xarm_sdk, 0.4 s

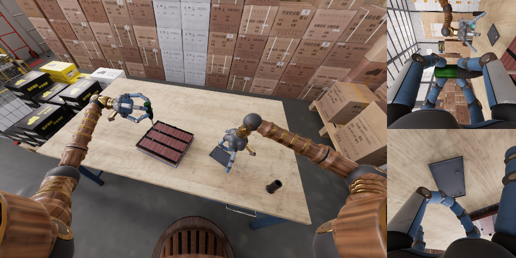R 565 -202 95, 8 22 -97, 11 97 23, 0, tips 0 -7 162, 135 0 167, 0 8 162, -134 0 167. L 672 246 330, -18 -98 -2, -71 14 -69, 40, tips 0 31 176, 30 2 177, -1 -28 177, -29 -2 177. Base. Head 0 50. Camera 114 1 835, 64 0 -77, 0 -100 0
right.set_servo_cartesian([564.6, -202.0, 95.1, 166.6, 3.0, 172.7])
right.set_gripper_position(0)
right.move_thumb(0.0, -7.0, 162.5)
right.move_index(134.6, 0.2, 166.7)
right.move_middle(0.0, 7.9, 162.4)
right.move_ring(-134.3, -0.2, 167.2)
left.set_servo_cartesian([672.1, 246.3, 330.2, -91.6, -46.1, 171.0])
left.set_gripper_position(173)
left.move_thumb(0.0, 31.2, 176.4)
left.move_index(30.3, 1.6, 176.7)
left.move_middle(-1.2, -28.1, 176.7)
left.move_ring(-28.6, -1.6, 176.7)
base.move(0.0, 0.0, 0.0)
head.move(0.0, 50.1)

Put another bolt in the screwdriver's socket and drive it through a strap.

right.set_servo_cartesian([573.4, -197.7, 115.8, 155.3, 0.1, 160.5])
right.move_thumb(0.0, -6.0, 161.5)
right.move_index(134.8, 0.2, 166.4)
right.move_middle(0.0, 6.8, 161.4)
right.move_ring(-133.8, -0.2, 166.6)
left.set_servo_cartesian([662.8, 165.4, 374.3, -90.7, -46.0, 170.4])
left.set_gripper_position(109)
left.move_thumb(-3.0, 10.4, 165.5)
left.move_index(-1.3, -17.8, 156.0)
left.move_middle(18.0, 3.5, 155.8)
left.move_ring(1.6, 17.5, 157.3)
head.move(-0.1, 50.2)
